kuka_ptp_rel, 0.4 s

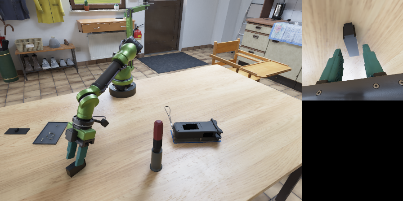R joints 51 59 -49 73 28 50 -4, 82 -604 57, -13 -39 -91, 94 -34 1, 40. Camera 453 -982 584, -22 83 -52, 96 28 3

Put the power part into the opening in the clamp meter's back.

PTP_REL {A1 0.68, A2 1.15, A3 1.04, A4 -0.31, A5 0.96, A6 -1.48, A7 -0.22}
